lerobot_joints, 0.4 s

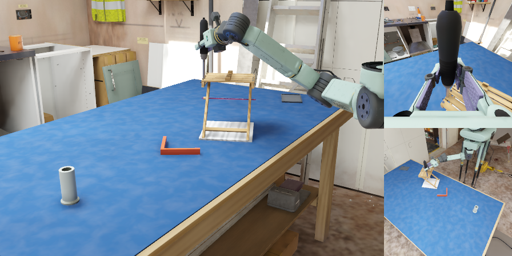R joints 53 80 -56 102 -158 89 51, 900 -200 326, 82 -46 -34, -49 -87 1, 28. Torso joints 589. Base. Camera 27 1085 529, 56 -77 -32, -81 -58 -1
{"j1.pos": 53.3, "j2.pos": 80.0, "j3.pos": -56.0, "j4.pos": 102.1, "j5.pos": -158.4, "j6.pos": 88.8, "j7.pos": 51.3, "grip.pos": 23, "t1.pos": 588.9, "forward.pos": 0.0, "left.pos": 0.0, "turn_left.pos": 0.0}

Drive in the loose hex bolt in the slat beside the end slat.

{"j1.pos": 52.0, "j2.pos": 81.1, "j3.pos": -52.7, "j4.pos": 97.2, "j5.pos": -152.9, "j6.pos": 89.5, "j7.pos": 50.0, "grip.pos": 1, "t1.pos": 588.8, "forward.pos": 0.0, "left.pos": -0.1, "turn_left.pos": 0.0}
